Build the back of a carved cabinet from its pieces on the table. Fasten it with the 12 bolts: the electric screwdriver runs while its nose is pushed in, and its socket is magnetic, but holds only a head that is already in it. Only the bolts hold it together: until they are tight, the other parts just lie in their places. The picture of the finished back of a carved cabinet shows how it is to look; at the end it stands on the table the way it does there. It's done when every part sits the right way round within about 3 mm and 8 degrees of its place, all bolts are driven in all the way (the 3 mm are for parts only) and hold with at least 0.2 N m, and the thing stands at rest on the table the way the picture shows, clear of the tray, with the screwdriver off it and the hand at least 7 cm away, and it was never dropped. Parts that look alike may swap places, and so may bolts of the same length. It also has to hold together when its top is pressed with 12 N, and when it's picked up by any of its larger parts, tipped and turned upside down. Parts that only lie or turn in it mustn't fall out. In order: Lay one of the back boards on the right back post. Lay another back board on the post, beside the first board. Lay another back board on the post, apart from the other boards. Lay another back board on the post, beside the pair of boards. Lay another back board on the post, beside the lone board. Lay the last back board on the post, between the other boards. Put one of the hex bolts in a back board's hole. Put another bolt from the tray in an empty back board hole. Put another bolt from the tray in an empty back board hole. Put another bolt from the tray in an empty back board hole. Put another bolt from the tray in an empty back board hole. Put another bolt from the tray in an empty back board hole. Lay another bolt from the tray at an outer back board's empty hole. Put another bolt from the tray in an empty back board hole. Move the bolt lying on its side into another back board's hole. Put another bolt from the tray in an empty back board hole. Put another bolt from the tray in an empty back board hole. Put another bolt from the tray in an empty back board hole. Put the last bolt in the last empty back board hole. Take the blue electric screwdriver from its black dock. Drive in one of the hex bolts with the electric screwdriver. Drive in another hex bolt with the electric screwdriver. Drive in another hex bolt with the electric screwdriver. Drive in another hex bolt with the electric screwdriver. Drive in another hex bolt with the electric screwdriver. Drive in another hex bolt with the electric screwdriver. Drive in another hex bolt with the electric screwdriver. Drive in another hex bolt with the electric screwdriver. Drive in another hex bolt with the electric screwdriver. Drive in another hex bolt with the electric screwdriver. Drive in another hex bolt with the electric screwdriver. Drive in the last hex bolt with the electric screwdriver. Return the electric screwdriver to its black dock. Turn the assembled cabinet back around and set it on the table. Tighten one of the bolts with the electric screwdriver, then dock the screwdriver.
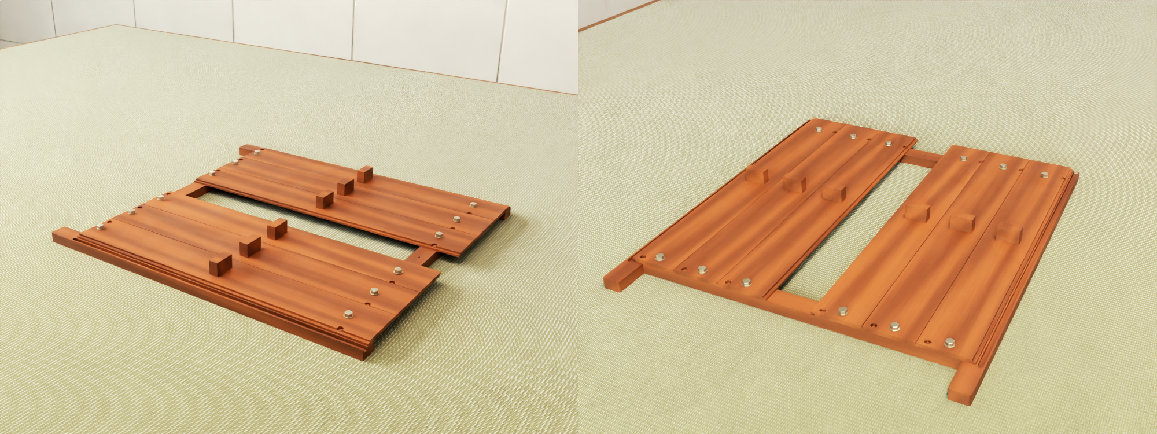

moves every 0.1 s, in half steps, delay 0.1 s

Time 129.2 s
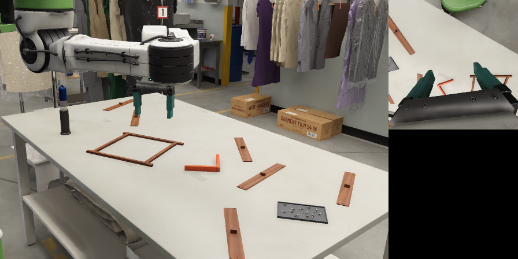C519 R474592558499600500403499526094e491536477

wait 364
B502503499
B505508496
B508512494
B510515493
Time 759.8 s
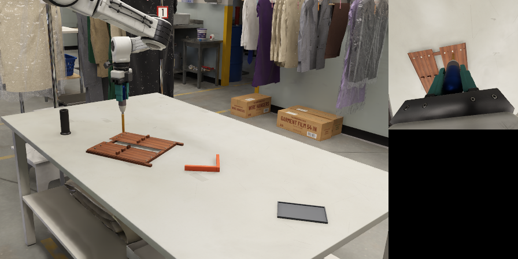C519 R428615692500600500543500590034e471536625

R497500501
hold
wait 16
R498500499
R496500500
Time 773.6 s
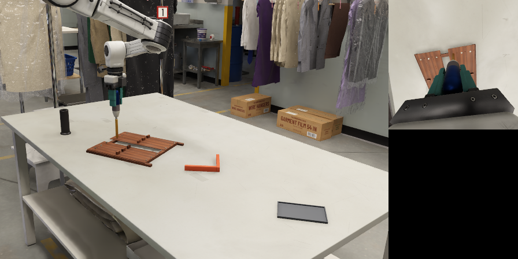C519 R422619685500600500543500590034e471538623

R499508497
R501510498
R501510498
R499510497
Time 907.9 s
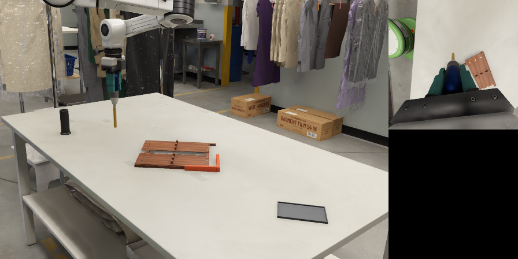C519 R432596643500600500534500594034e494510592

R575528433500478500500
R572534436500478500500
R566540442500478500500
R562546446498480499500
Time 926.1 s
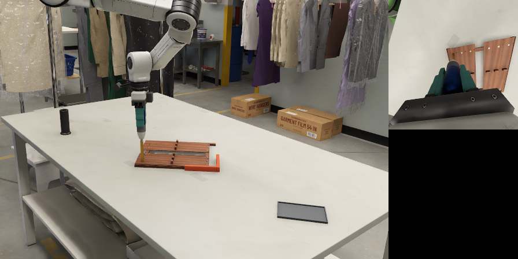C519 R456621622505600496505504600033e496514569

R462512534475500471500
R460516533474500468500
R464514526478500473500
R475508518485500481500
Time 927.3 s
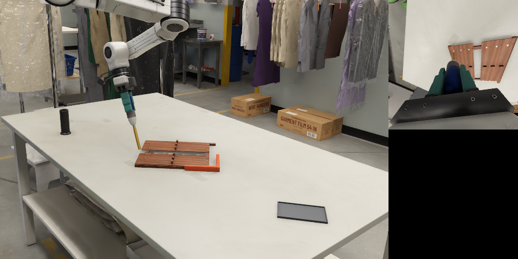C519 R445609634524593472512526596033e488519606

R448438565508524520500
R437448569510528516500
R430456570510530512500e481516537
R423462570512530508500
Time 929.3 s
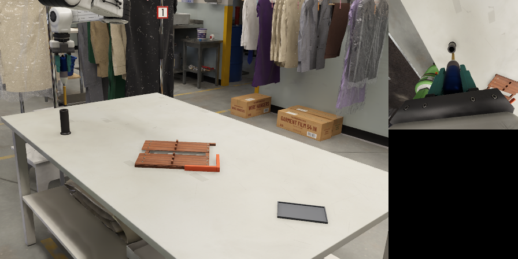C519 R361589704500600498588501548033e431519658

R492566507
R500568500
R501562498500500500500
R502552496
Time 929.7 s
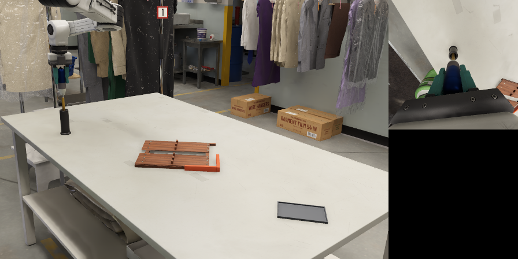C519 R359605706500600499589500545033e423527658

R504544497
R503544499
R501542498
R500534500
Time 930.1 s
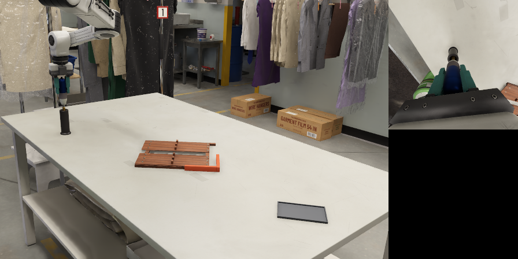C519 R359614705501600499589500545033e422531657

R500524500
R500516500
R501512498
R501510498
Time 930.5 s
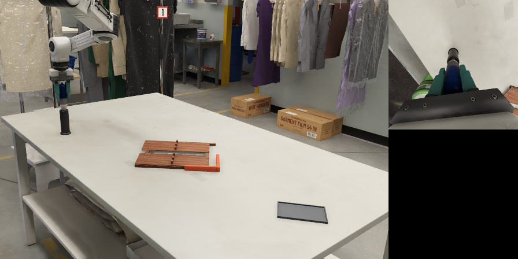C519 R359619705500600500589500545033e420534656

R498508499
R498506499
R500502500
R500500500
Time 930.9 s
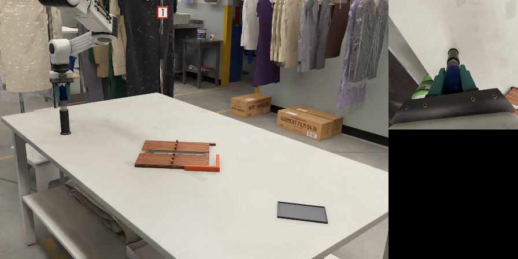C519 R359621705501600500589500545033e419535656

hold
hold
hold
hold
R500498500500500500520
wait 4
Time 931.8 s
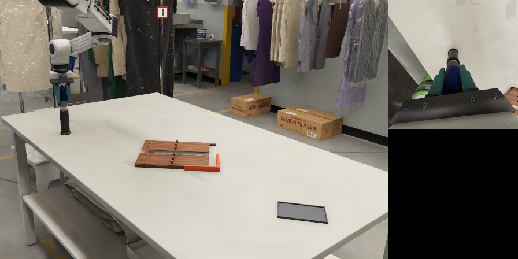C519 R359622705501600500589500545036e419535656

hold
hold
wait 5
R498496499
R498488499
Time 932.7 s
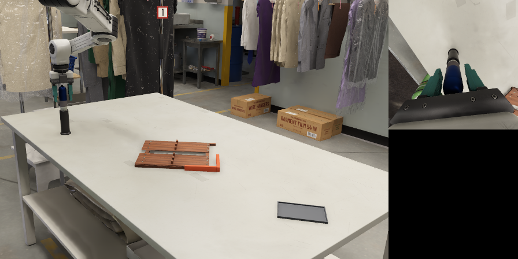C519 R359621705501600500589500545053e419535656

R500476500
R503460499
R502442501
R499428502
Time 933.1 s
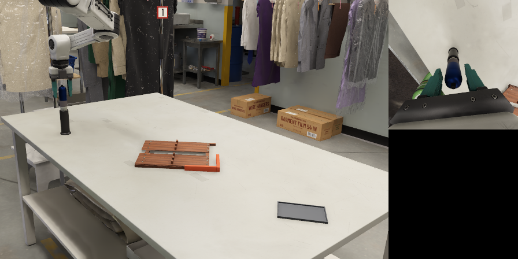C519 R359615705501600500589500545053e421533657

R498426499
R501434498
R503450499e512482502
R501466498
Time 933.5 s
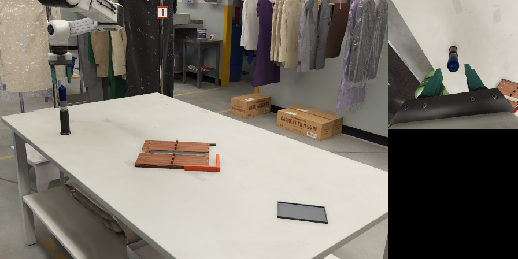C519 R359599705500600500589500545053e425524659

R498480499
hold
hold
hold
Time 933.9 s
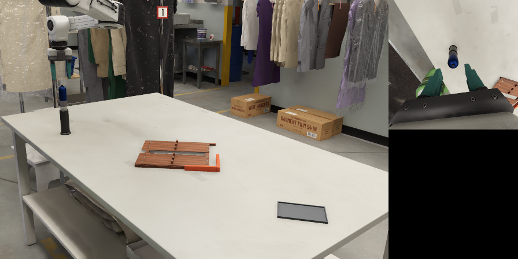C519 R359597705501600500589500545053e425523659

hold
R500498500
hold
hold
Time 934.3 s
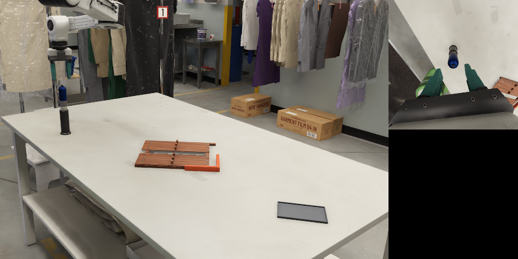C519 R359597705501600500589500545053e425523659

hold
hold
hold
hold
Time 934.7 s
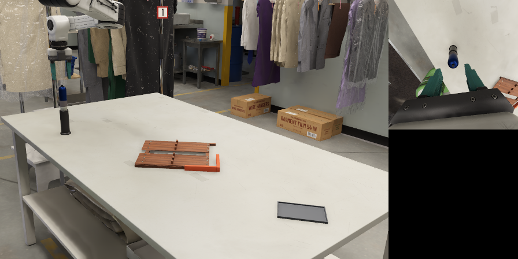C519 R359596705501600500589500545053e425523659

done
